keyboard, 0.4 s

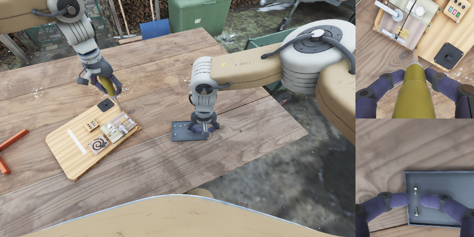R 107 561 295, 12 99 0, -99 12 3, 12, tips 0 -14 130, 0 14 130. L -254 426 397, 1 100 2, -98 1 18, 23, tips 0 21 146, 0 -19 146. Base. Head 0 57. Camera 579, 0 84 54, 100 0 0

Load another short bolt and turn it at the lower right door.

R> x1 L> r3 x13 thumb 0 5 2 index 0 -11 5
